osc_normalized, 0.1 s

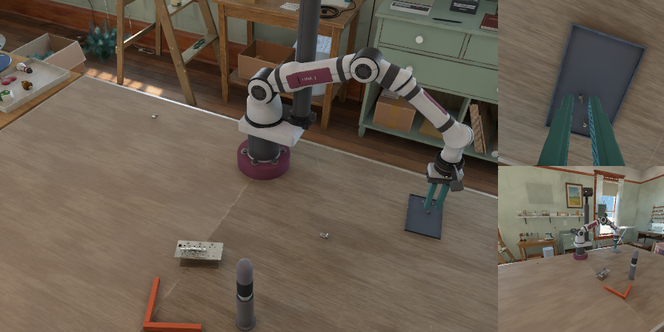R -2 522 804, 0 1 -100, 31 -95 -1, 17. Camera 989 457 1718, -66 -34 -67, -45 89 -1

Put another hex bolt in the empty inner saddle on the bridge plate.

[0.005, -0.001, -0.009, -0.009, 0.010, 0.064, 0.58]
